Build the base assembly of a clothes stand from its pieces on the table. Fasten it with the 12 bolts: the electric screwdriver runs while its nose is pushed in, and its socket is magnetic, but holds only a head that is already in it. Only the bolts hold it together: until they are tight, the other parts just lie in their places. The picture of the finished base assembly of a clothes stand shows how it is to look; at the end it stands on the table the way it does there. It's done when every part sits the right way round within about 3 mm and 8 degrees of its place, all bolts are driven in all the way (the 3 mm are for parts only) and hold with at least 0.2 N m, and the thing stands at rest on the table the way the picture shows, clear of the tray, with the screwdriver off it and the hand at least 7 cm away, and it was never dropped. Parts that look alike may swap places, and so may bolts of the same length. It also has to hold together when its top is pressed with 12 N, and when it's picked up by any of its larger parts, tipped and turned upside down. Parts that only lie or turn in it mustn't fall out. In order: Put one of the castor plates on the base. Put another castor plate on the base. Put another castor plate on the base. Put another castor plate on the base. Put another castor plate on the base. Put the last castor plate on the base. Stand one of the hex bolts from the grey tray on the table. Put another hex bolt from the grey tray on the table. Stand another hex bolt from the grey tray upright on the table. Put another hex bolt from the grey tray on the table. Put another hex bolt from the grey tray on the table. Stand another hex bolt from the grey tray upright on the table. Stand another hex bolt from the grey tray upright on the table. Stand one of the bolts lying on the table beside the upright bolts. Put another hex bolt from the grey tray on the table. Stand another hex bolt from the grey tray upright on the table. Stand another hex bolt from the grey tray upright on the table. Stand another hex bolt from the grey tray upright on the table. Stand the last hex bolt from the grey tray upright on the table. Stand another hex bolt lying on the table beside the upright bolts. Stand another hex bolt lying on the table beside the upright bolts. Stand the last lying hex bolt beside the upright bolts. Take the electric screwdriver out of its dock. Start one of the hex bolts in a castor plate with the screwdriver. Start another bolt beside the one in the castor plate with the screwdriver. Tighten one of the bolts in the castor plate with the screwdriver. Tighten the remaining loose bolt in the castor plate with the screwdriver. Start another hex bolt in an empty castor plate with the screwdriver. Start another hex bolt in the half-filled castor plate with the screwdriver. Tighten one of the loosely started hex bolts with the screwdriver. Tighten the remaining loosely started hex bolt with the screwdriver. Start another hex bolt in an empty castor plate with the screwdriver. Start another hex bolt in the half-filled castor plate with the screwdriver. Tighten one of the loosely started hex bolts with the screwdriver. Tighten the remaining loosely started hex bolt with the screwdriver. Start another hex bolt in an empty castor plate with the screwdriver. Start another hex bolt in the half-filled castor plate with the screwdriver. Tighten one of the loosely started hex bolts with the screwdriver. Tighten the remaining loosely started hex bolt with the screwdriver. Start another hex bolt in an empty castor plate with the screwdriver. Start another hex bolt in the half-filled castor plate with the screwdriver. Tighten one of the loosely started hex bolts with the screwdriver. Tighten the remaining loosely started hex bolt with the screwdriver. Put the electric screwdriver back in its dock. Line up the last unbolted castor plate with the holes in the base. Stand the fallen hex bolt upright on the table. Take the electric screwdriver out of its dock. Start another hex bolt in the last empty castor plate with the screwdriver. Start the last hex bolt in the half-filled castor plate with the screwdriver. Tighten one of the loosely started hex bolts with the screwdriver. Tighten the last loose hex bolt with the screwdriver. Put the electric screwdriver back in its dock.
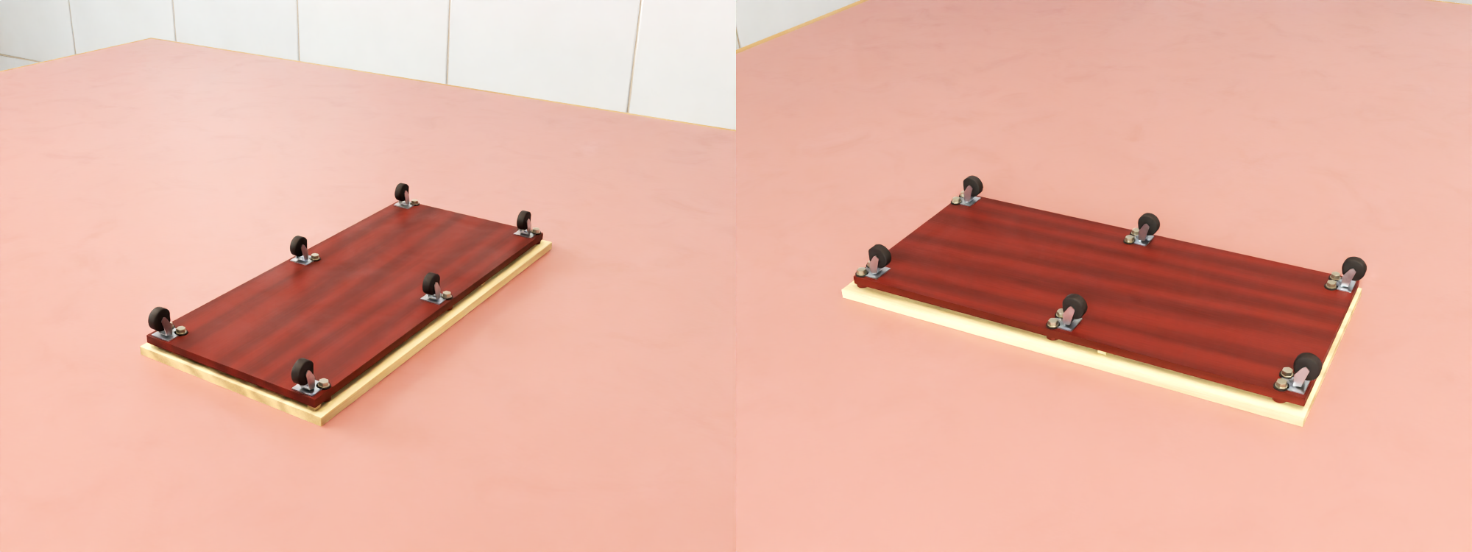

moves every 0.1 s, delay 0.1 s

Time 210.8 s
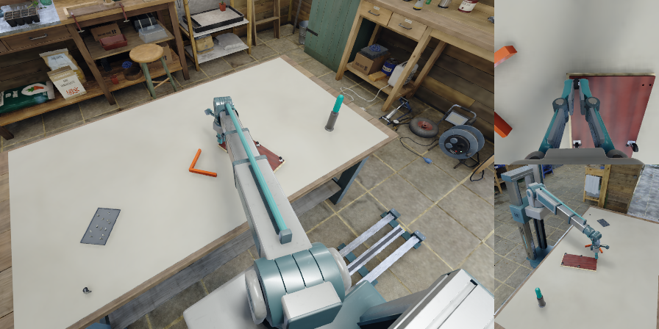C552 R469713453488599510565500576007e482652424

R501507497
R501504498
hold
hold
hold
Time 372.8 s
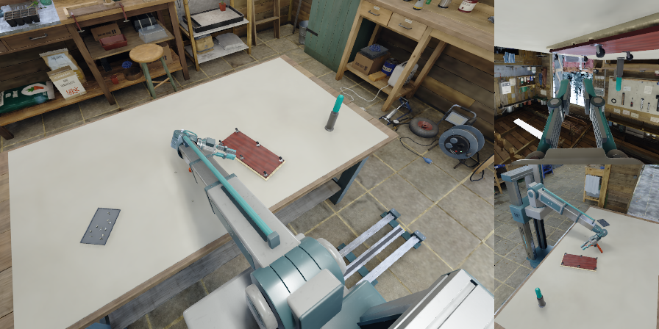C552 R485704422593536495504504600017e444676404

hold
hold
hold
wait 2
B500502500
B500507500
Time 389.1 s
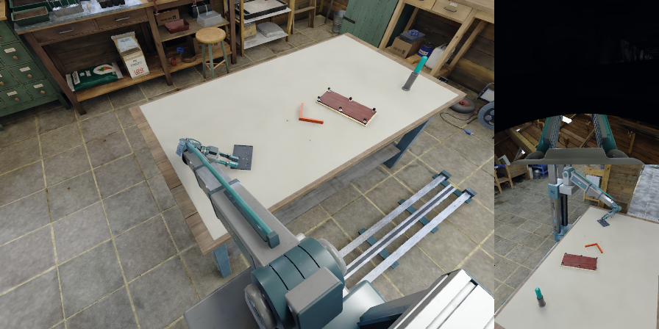C552 R486717421594534493508500600020e445688405

hold
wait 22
R500500500500500500490
R500501501500499500500
R500503502500498500500
R500504503
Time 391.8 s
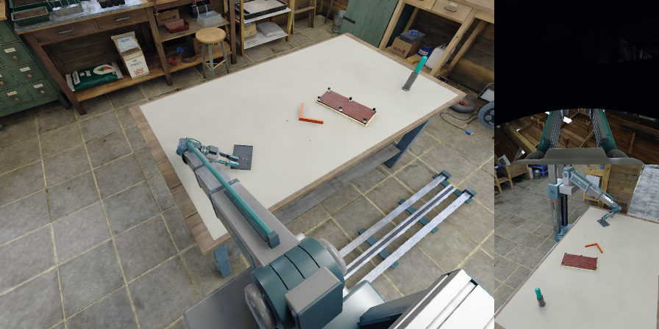C552 R486716421594534493508500600012e445688406

R501505503500497500500
hold
R501503502
R500502501
hold
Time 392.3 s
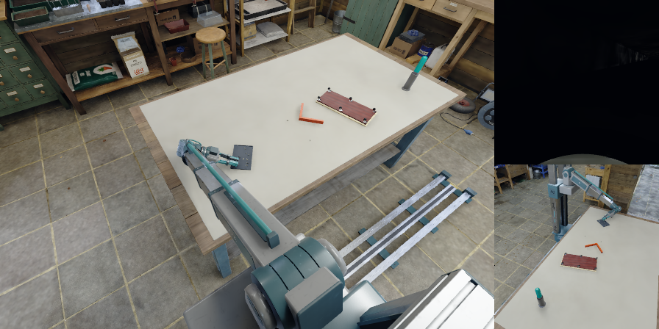C552 R486718422594533496505500600010e445689405

R500502500
R500502500
R500502500
R500502500
R500502500
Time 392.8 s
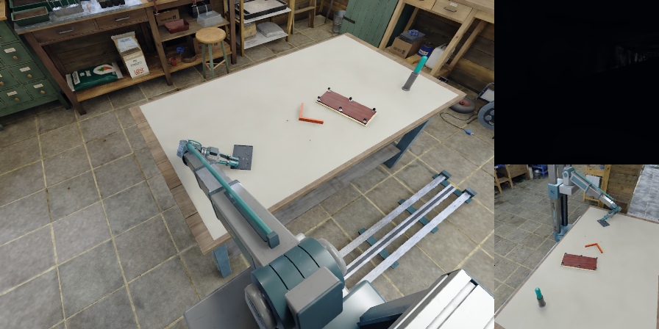C552 R486719422594533496504500600010e445690405

R500502500
hold
R499501500
hold
hold
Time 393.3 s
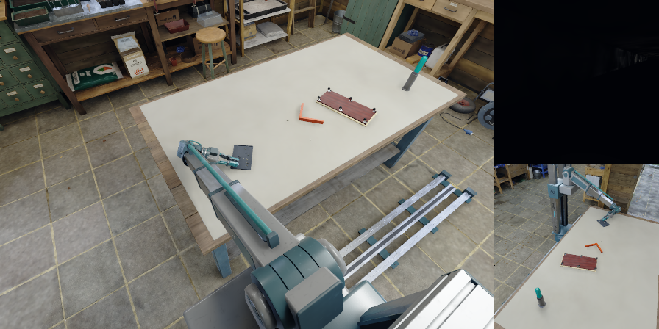C552 R486719422594534496504500600010e445690405

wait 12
R500498500
R501492500
R501485500500500500507
R500481500
R500484500
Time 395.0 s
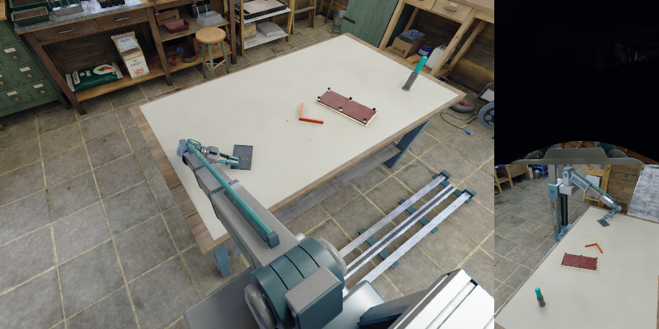C552 R486717422594534496504500600013e445689405

R500495499
R500504499
hold
R500505500
hold
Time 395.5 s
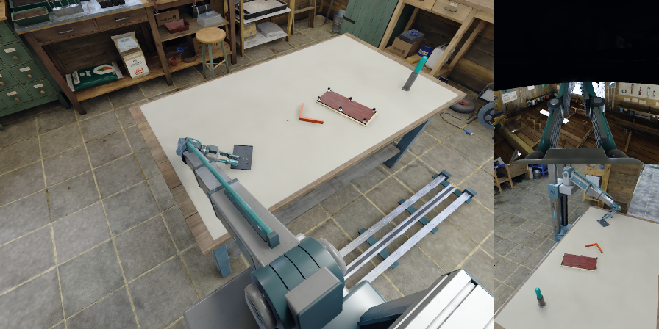C552 R486715422594534496504500600017e445687405

R500501500
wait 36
R500500500500500500493
R500502501
R500503501
R501504501
R501505500
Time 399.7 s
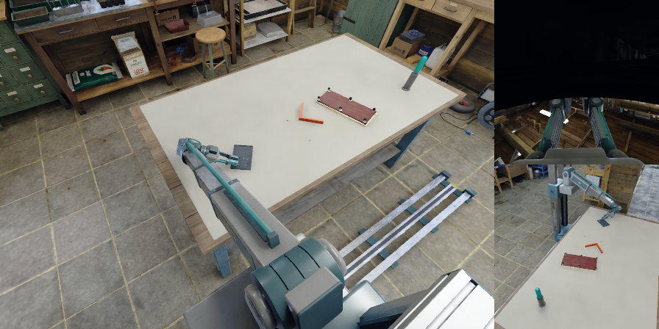C552 R486716422594534496504500600009e445687405

R501504500
R500504500
R500502499
R500501497
R500500495
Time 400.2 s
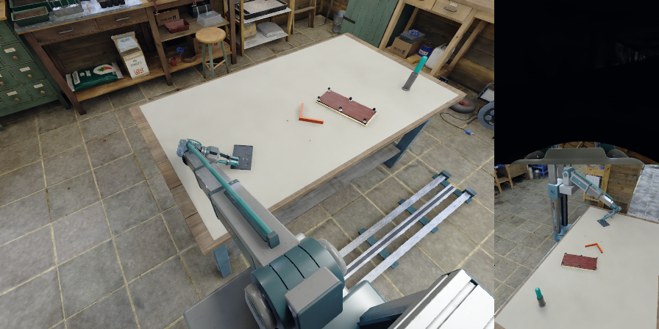C552 R487718422594533496504500600010e445689405

R500500495
R499500495
R499500496
hold
hold
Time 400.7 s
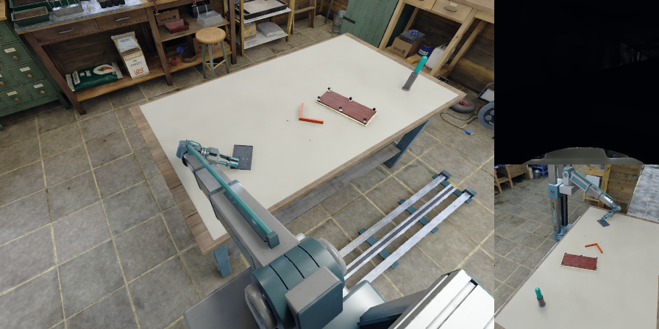C552 R486718421594534496504500600010e445689403

hold
R500499500500500500510
R500498502
R500496503
hold
hold
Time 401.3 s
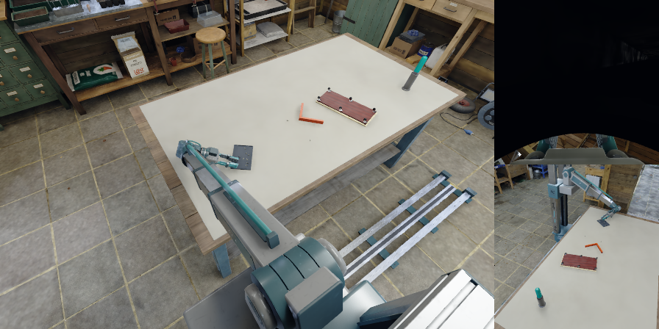C552 R486717421594534496504500600020e445688403

hold
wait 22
R500500500500500500490
R500500501
R500501502500501500500
R500501504
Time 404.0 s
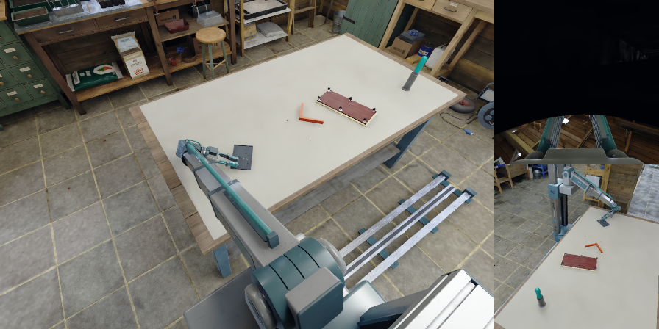C552 R486717421594534496504500600010e445688404

R500501504
R500502504
R500502502
R500502500
R500502498
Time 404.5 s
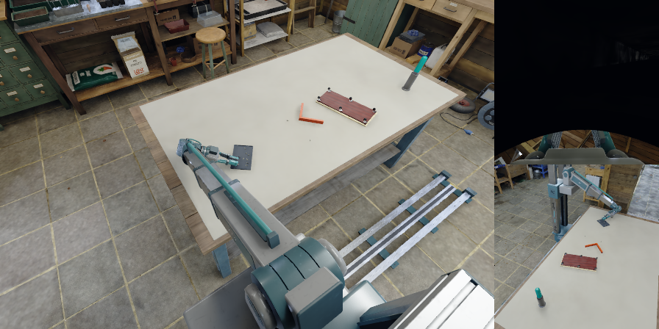C552 R486717422594533495505500600010e445688406

R500501496
R500501496
R500500495
R500500495
R500500496
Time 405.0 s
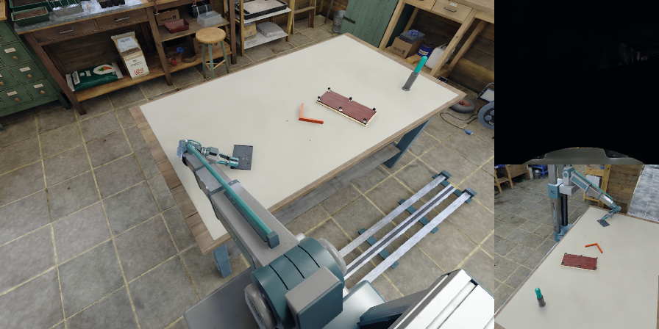C552 R486718421594533495505500600010e445689404

hold
hold
R500500500500500500510
R500499501
R500497503
R500496504
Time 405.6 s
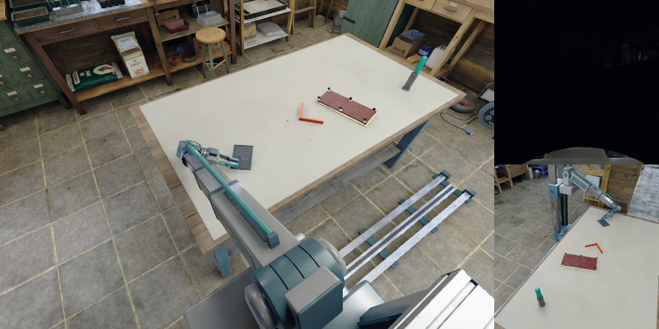C552 R486718420594533495505500600017e445689403

hold
hold
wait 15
R500500500500501500490
R500502502
R500503503500502500500
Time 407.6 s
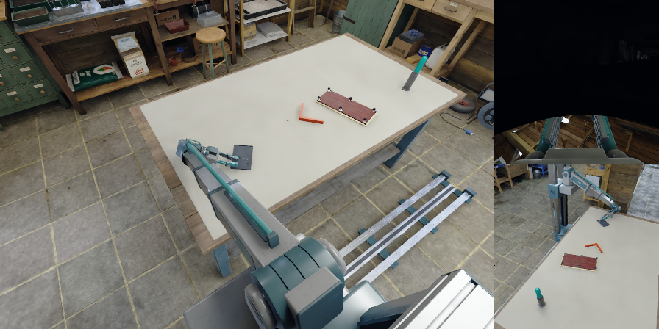C552 R486717421594533495505500600020e445688404

R500504504500502500500
R500504504500502500500
R500504503
R500503501
R500503500
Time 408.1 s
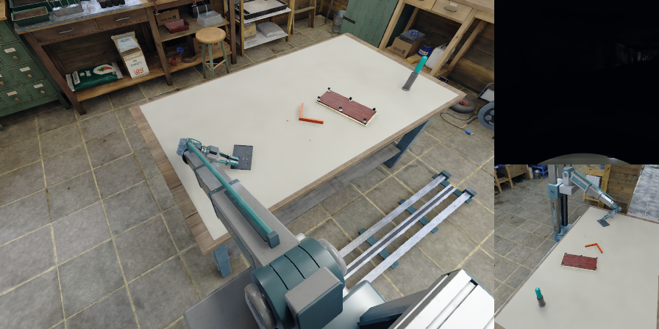C552 R486718423594534493508500600010e445689407

hold
hold
R500501500
R500501500
R500502500
hold
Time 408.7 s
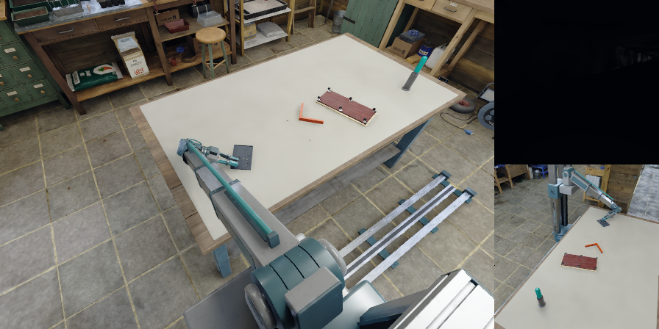C552 R486719423594533493508500600010e445690407

R500502500
hold
hold
R500501500
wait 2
R500500500
hold
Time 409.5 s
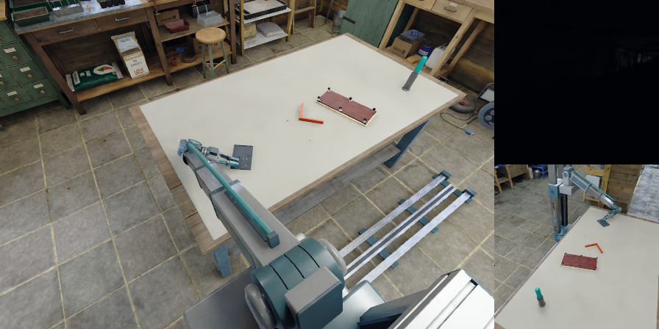C552 R486720423594533493508500600010e445691407

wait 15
R501500500
R503500500
hold
hold
hold
hold
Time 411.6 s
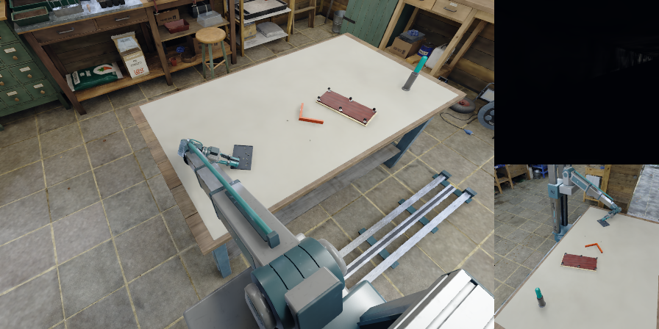C552 R487719423594533493508500600010e445690407

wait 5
R500500500500500500495
R500500500500500500495
R500500500500500500495
hold
hold
hold
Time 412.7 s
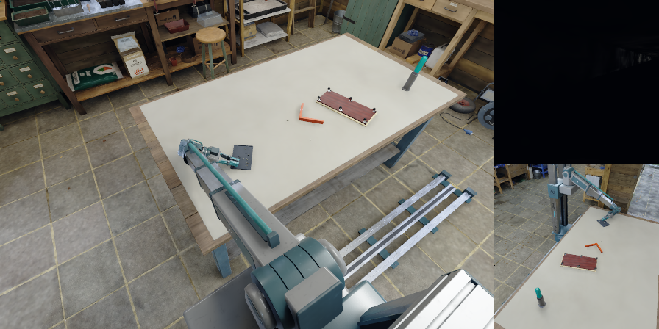C552 R487719423594533493508500600006e445690407

hold
R500499500
R500497500
R499494500
R499491500
R499488500
R500487499
R500490499
